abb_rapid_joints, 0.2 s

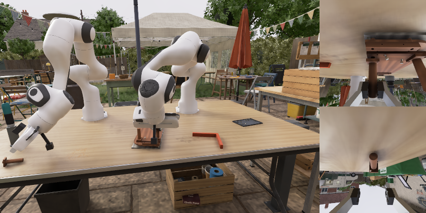R joints 11 31 -22 125 -86 33 -35, 605 -534 73, 23 -73 -64, 96 29 0, 44. L joints 10 55 27 76 -10 91 -158, 571 49 84, -60 16 -78, -24 -97 -1, 14. Camera 1301 -38 380, -96 13 -25, 14 99 -3
T_ROB_R: MoveAbsJ [11.2,31.5,-22.4,124.5,-85.6,33.5,-35.3], vmax, fine, tool0;
T_ROB_R: g_MoveTo 44.3;
T_ROB_L: MoveAbsJ [9.5,55.1,26.8,75.7,-10.1,91.0,-157.6], vmax, fine, tool0;
T_ROB_L: g_MoveTo 14.4;

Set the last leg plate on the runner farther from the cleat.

T_ROB_L: MoveAbsJ [9.0,54.4,27.0,77.5,-10.2,89.0,-157.7], vmax, fine, tool0;
T_ROB_L: g_MoveTo 0.0;
